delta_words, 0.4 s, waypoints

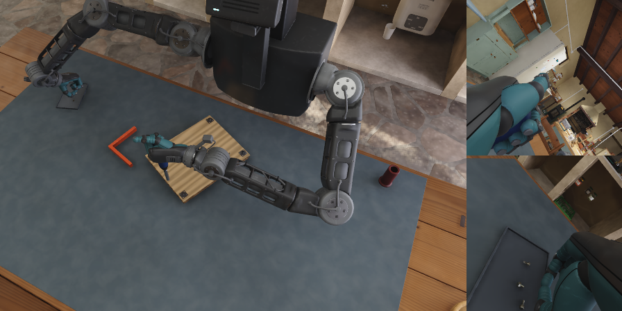R -671 1144 1053, 14 99 -9, 31 4 95, 0, tips 18 39 106, 19 51 108, 6 44 67, -10 42 60. L -248 827 624, -59 -7 81, 81 5 59, 0, tips 55 -100 78, 22 -33 65, 5 -33 69, -11 -30 65. Base. Camera 1172, 0 84 54, 100 0 0

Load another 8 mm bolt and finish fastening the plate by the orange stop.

R right 60 up 6 near 80 tipnear 9 cw 4 tipright 11t501503499i500497498m500500500r500500500 L right 0 tipaway 0t500500500i500498497m500497494r500498496 B500500500
